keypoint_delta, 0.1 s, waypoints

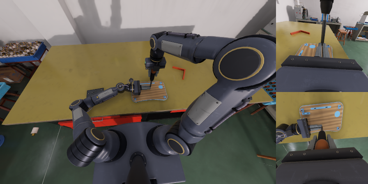R 97 462 408, 0 100 0, 100 0 9, 34. L 88 614 406, 99 9 8, 8 0 -100, 3. Base. Camera 717, 0 86 51, 100 0 0

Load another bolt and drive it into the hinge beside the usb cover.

R501497499508499503487500501 L500498501501501494500501503 B500501500
